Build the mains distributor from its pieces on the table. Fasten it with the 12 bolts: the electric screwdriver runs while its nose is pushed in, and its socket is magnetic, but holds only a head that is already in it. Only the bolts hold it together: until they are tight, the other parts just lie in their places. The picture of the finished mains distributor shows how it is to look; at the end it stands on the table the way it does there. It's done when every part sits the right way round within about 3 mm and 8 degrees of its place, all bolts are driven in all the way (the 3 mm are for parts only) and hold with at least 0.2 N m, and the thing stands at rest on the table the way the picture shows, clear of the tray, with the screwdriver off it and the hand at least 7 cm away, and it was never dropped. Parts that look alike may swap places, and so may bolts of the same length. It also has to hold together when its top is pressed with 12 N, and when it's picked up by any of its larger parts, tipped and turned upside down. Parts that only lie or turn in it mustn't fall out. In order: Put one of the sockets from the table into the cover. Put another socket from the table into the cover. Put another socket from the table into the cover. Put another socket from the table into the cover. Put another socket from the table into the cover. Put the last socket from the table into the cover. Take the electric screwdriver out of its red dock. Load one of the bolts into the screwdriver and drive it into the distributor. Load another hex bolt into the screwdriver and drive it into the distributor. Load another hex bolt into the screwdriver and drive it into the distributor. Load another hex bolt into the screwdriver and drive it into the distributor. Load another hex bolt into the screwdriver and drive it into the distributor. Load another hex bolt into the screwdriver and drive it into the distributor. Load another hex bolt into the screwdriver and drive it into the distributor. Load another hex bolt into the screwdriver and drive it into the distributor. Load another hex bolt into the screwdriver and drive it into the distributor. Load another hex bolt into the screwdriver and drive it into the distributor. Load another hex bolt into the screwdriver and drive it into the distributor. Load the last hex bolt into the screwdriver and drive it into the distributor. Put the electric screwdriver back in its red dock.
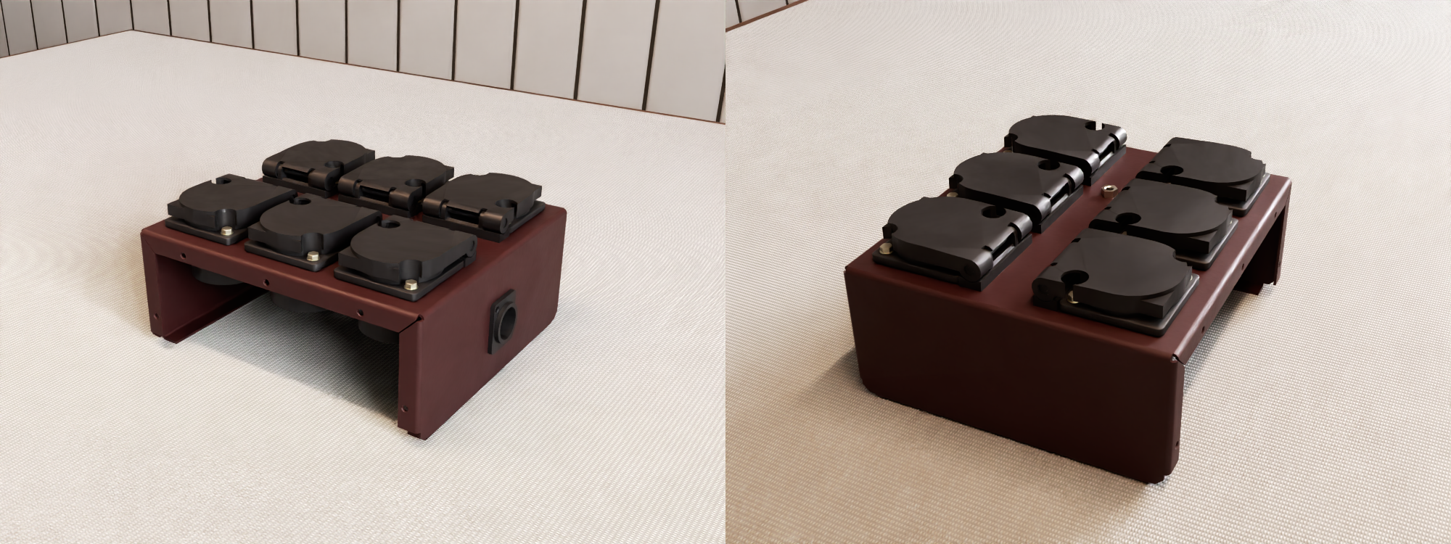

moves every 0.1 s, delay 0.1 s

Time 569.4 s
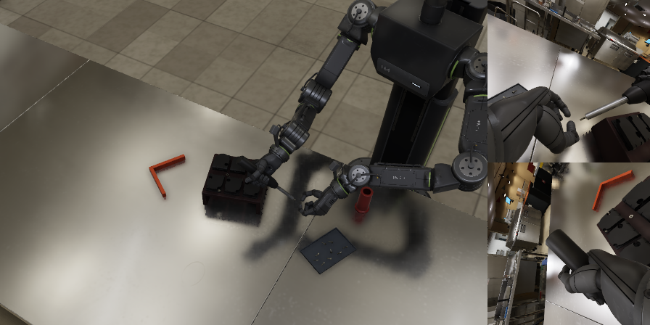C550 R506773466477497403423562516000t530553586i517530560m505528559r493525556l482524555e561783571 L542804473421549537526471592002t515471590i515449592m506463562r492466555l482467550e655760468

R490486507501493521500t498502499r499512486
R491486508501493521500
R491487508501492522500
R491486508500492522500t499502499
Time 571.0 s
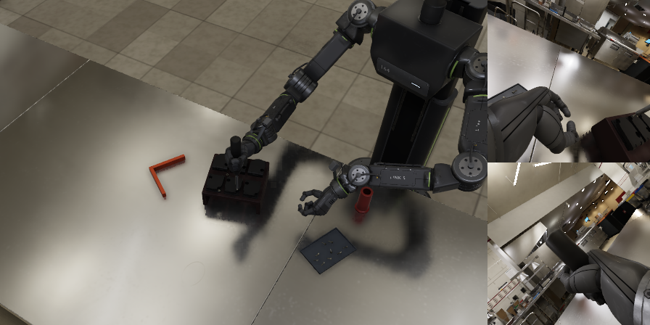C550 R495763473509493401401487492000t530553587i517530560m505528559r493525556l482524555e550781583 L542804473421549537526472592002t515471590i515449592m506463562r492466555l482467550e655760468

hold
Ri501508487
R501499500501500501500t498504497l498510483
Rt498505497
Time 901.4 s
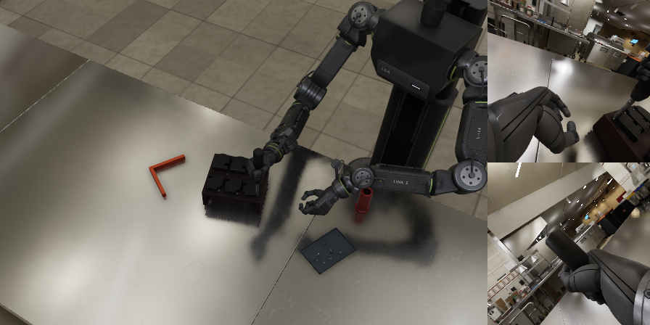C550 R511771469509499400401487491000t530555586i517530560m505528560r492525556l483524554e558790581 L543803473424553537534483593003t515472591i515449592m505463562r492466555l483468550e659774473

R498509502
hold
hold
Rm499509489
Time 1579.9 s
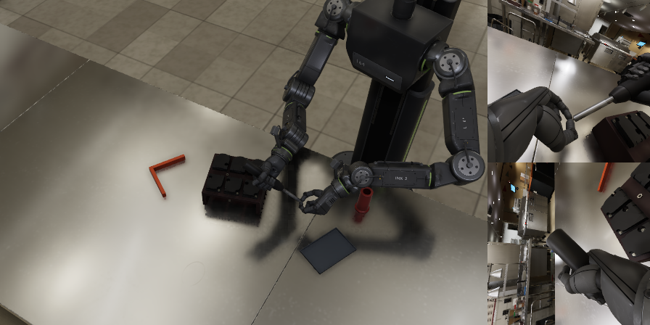C550 R512774465489483402425566497000t529553586i516530559m505529559r492526556l482525553e548787578 L542803473421551535529480594000t514469590i516455592m505463557r492465550l482466546e658771480

Ll501501502
Lm500501503r500500502l501501502
Ri502508489 L501500501m500500502l501501502
L502501501r500500502
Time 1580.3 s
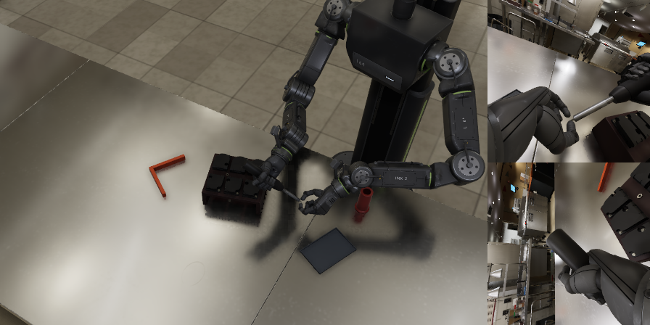C550 R512774465489483402425566497000t529553586i516530559m505529559r492526556l482525553e548787578 L542803473421551535529480594002t514471590i515450592m505464561r492465553l482467548e658771480

R497494501 Lm500499501l500500501
R492487502 L502500501
R489478506500500503500 Lr500501501
R488471512501499507500i501508489
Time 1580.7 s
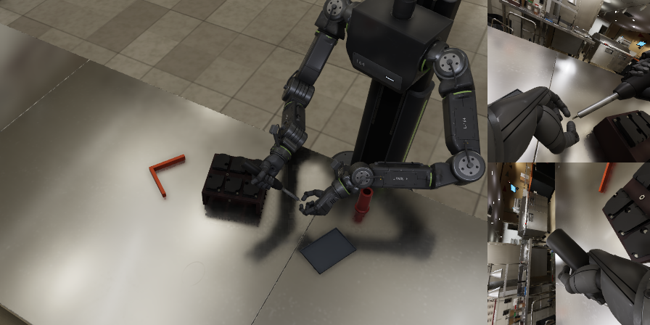C550 R511772465489483402425566497000t530553586i517530559m505529559r492526556l482525553e547786578 L542804473421551535529480594003t514472590i515449592m505463562r492465555l482467550e659771481

R486473520501498513500e478496515 L500492502
R483480526502496518500 L500482502e499489494
R481488531502496521500 L500475501
R481492533502495522500 L500474501
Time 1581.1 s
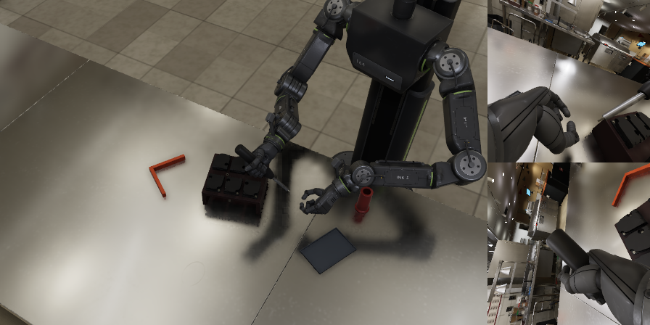C550 R506765471494483402416554496000t530553586i517530559m505529559r492526556l482525553e541785582 L543801473421551535529480594003t514472590i515449592m505463562r492466555l482467550e659770480

R481493534502495523500e485508535 L500481501
R481493534502495523500e490510533
R480494534502495524500
R479494534502496524500
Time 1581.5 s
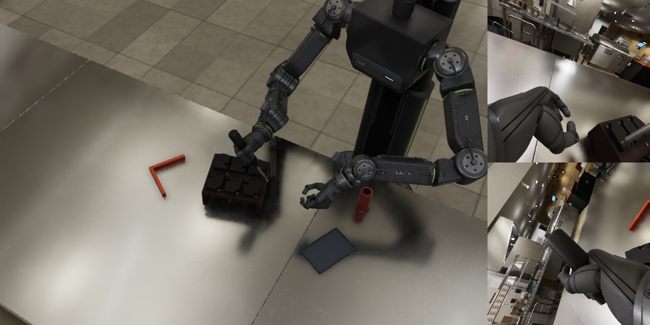C550 R499763482504485401405531492000t530553586i517530559m505529559r492526555l482525553e535787594 L542795473421551535529480594003t514472590i515449592m505463562r492466555l482467550e659767478

R479493534502496524500
R480493533502496523500
R482493532502495522500
R483495529502495520500i500508489
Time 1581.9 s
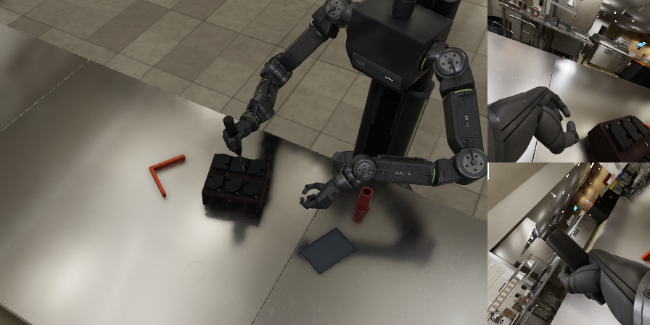C550 R493761493512490401401504488000t530553586i517530559m505529559r492526555l482525553e529787606 L542795473421551535529480594003t514472590i515449592m505463562r492466555l482467550e659767478

R487501523502496516500r499511487 L501499501
R492508515501498510500
R497510507
R499508503i501508489
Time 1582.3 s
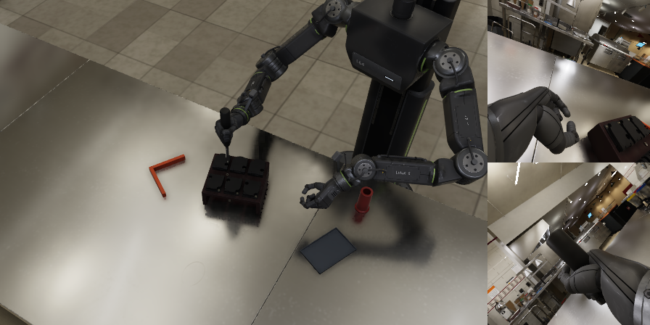C550 R488762500517494402402487484000t529553586i516530559m505529559r493525555l482525553e526785615 L542795473421551535529480594003t514472590i515449592m505463562r492466555l482467550e659767478

hold
R501501501
R501500500
Rr499512488
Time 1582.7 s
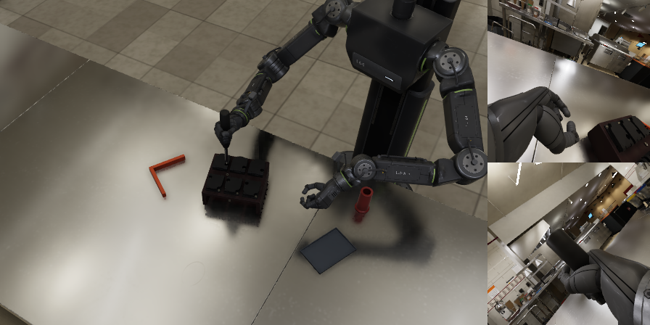C550 R488764500517494402402487484000t529553586i516530559m505529559r493525555l482525553e527787615 L542795473421551535529480594003t514472590i515449592m505463562r492466555l482467550e659767478

R501499500501500501500m500509490
hold
hold
hold
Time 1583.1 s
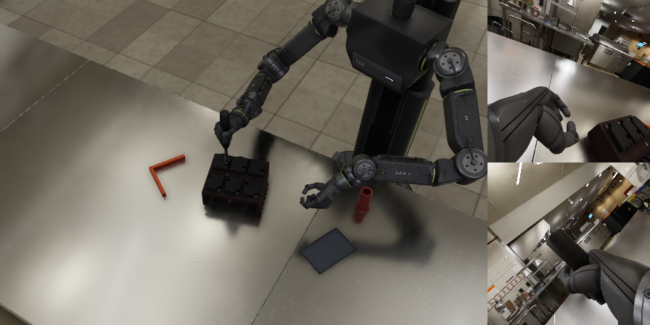C550 R488764500517494402402487484000t529553586i516530559m505529559r493525555l482525553e527787615 L542795473421551535529480594003t514472590i515449592m505463562r492466555l482467550e659767478

Rr498512488
hold
hold
hold
Ri502508489
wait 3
Rr499512489
Ri501508489
hold
hold
